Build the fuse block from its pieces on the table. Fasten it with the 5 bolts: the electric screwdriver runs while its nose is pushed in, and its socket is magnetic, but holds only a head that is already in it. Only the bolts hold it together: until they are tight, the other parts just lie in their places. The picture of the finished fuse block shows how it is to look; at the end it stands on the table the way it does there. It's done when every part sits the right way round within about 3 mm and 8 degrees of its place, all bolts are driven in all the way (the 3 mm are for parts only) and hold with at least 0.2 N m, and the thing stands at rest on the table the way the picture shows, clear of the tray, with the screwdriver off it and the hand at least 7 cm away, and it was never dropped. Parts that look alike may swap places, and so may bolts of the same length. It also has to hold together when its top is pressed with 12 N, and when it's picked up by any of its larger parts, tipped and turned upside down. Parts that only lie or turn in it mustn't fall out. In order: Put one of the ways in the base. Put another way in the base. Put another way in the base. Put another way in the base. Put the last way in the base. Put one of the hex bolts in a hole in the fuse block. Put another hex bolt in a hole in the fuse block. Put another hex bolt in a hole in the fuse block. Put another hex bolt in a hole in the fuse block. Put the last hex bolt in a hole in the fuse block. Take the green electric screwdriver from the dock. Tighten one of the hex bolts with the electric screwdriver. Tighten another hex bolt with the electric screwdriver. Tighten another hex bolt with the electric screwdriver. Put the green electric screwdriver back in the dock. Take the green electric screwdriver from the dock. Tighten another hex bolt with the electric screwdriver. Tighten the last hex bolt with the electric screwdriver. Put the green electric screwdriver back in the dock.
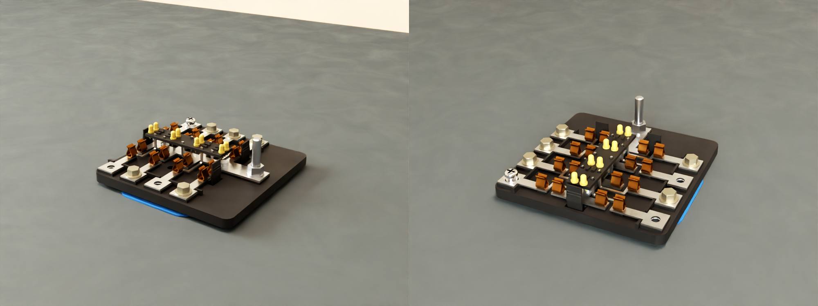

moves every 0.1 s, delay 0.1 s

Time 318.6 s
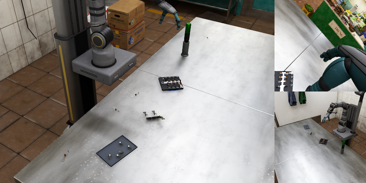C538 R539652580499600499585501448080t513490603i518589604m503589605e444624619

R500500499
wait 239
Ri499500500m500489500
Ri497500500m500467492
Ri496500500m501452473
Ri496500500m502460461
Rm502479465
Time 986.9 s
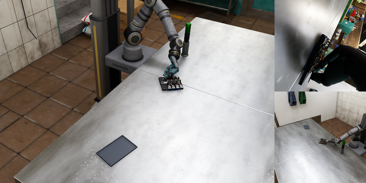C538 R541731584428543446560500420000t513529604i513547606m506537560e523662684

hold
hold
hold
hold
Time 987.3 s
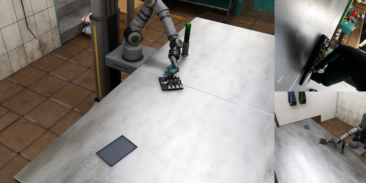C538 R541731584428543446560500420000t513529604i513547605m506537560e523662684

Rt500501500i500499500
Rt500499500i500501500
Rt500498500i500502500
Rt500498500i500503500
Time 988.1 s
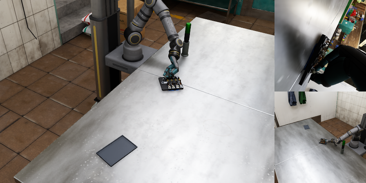C538 R541731584428543446560500420002t513528604i514550605m506537561e523662684

hold
hold
hold
hold
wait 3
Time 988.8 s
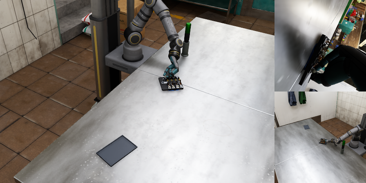C538 R541731584428543446560500420002t513529604i514550605m506537562e523662684

hold
hold
hold
hold
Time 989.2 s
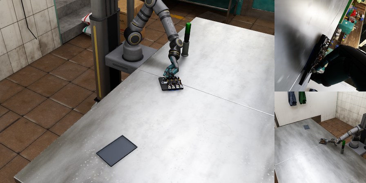C538 R541731584428543446560500420002t513529604i514550605m506537562e523662684

hold
hold
hold
hold
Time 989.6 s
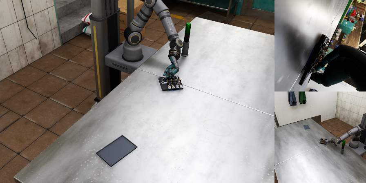C538 R541731584428543446560500420002t513529604i514550605m506537562e523662684

hold
hold
hold
hold
hold
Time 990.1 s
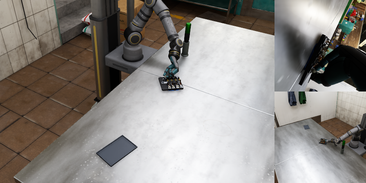C538 R541731584428543446560500420002t513529604i514550605m506537562e523662684

hold
hold
hold
hold
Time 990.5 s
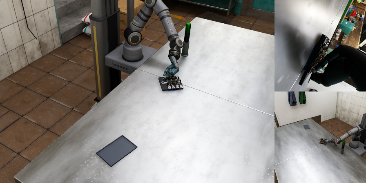C538 R541731584428543446560500420002t513529604i514550605m506537562e523662684

hold
hold
hold
hold
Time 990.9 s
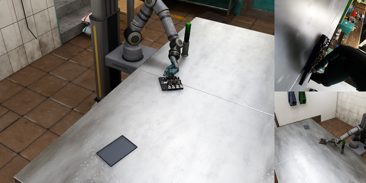C538 R541731584428543446560500420002t513529604i514550605m506537562e523662684

hold
hold
hold
hold
hold
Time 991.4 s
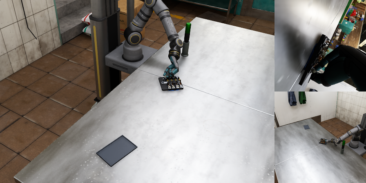C538 R541731584428543446560500420002t513529604i514550605m506537562e523662684

hold
hold
hold
hold
hold
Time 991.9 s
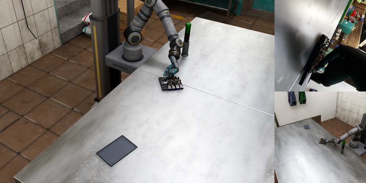C538 R541731584428543446560500420002t513529604i514550605m506537562e523662684

hold
hold
hold
hold
hold
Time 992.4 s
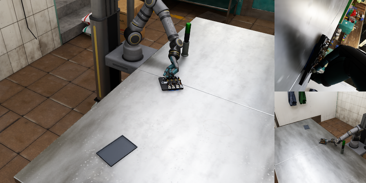C538 R541731584428543446560500420002t513529604i514550605m506537562e523662684

hold
hold
hold
hold
hold
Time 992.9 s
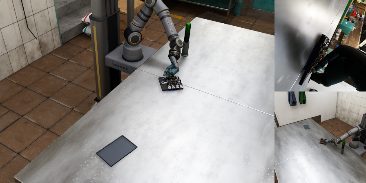C538 R541731584428543446560500420002t513529604i514550605m506537562e523662684

hold
R502496501
R504489502
R505481503
R504475503
R503475502e481492500
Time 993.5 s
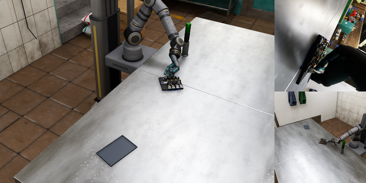C538 R542727585428543446560500420002t513529604i514550605m506537562e519660684

R501479501
R500487500
R500493500
hold
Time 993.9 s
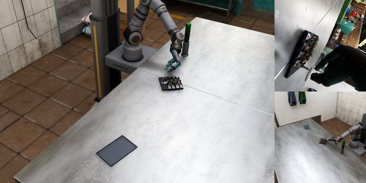C538 R542721586428543446560500420002t513529604i514550605m506537562e515659684

hold
hold
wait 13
B500496500
B500486500
